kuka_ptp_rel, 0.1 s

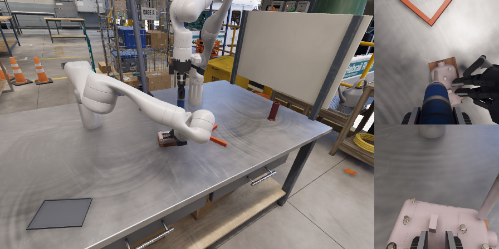R joints 4 85 -66 52 26 102 122, 418 -35 61, -79 10 -61, 13 99 0, 19. L joints 11 30 -51 91 24 70 54, 377 24 244, 1 0 -100, 87 -50 0, 33. Camera 1053 -381 554, -71 47 -52, 52 85 6

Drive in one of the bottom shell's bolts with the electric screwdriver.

L: PTP_REL {A1 0.06, A2 0.01, A3 0.02, A4 0.11, A5 0.02, A6 -0.12, A7 -0.09}
L: GRIP(20.1)
